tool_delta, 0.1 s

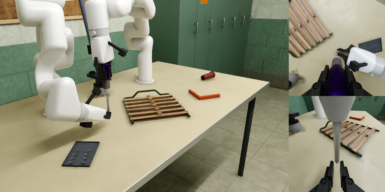R -181 449 923, 49 44 75, 84 0 -54, 15. L -167 268 946, 7 100 -4, -34 -1 -94, 36. Camera 512, -1 37 93, 100 2 0

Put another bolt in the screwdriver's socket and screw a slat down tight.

R500500499500500500500 L500500498500500500464
